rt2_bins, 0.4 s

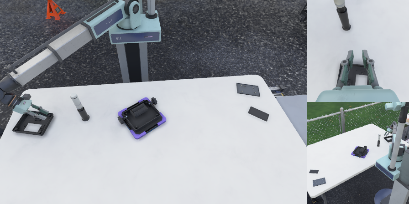R 659 -480 120, 10 67 -74, 99 -8 6, 25. Base. Camera 1258 71 949, -61 5 -79, 9 100 0

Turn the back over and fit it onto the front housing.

0 98 75 98 135 134 109 188 128 128 128
